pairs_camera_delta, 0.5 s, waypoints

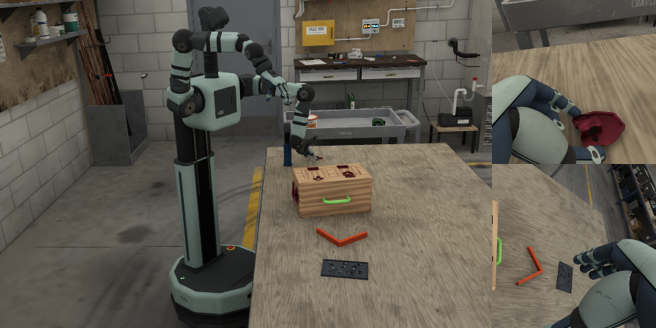R 122 -238 1849, 5 94 34, 77 19 -61, 81, tips 13 -10 103, 18 89 104, 3 89 105, -11 90 102. L 361 -35 2600, 69 61 39, 23 32 -92, 23, tips 13 -14 104, 13 -64 105, 5 -37 58, -9 -34 52. Base. Camera 892, -5 -94 -34

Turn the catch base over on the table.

R: position x=+0 y=+0 z=+1 thumb thumb_x=+0 thumb_y=+0 thumb_z=+0 | L: position x=+0 y=+0 z=+0 grip=+2 thumb thumb_x=+0 thumb_y=+1 thumb_z=+0 index index_x=+0 index_y=-1 index_z=+0 middle middle_x=+0 middle_y=+0 middle_z=+0 ring ring_x=+0 ring_y=+0 ring_z=+1 | base forward=+0 left=+0 turn_left=+0.0
